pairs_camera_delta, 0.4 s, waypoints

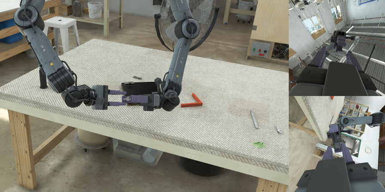R -90 10 1334, 86 4 51, 2 -100 5, 33. L -64 13 1366, -86 -6 -51, 51 -4 -86, 69. Base. Camera 1663, 6 -89 -45

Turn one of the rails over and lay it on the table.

R: position x=+19 y=+1 z=+10 rotation rx=+0.0 ry=-0.1 rz=-0.3 grip=-8 | L: position x=+0 y=+0 z=+0 grip=-10 | base forward=+0 left=+0 turn_left=+0.0
